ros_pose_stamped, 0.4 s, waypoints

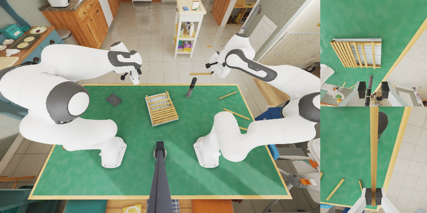R 569 -424 1051, -1 18 -98, 98 21 2, 6. L 507 172 1038, -5 -29 -96, 97 22 -11, 27. Head 0 60. Camera -93 0 1656, 50 0 -87, 0 -100 0
right_pose: {position: {x: 0.5687, y: -0.4242, z: 1.0507}, orientation: {x: -0.626, y: -0.774, z: -0.067, w: 0.064}}
right_gripper: {position: 0.0064}
left_pose: {position: {x: 0.5075, y: 0.1721, z: 1.0379}, orientation: {x: 0.611, y: 0.778, z: -0.129, w: 0.071}}
left_gripper: {position: 0.0267}
head: {pan: -0.001, tilt: 1.048}

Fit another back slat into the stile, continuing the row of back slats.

right_pose: {position: {x: 0.5350, y: -0.3336, z: 1.0601}, orientation: {x: -0.771, y: -0.619, z: -0.080, w: 0.128}}
right_gripper: {position: 0.0000}
left_pose: {position: {x: 0.5183, y: 0.1257, z: 1.0451}, orientation: {x: 0.753, y: 0.625, z: -0.157, w: 0.135}}
head: {pan: -0.002, tilt: 1.049}
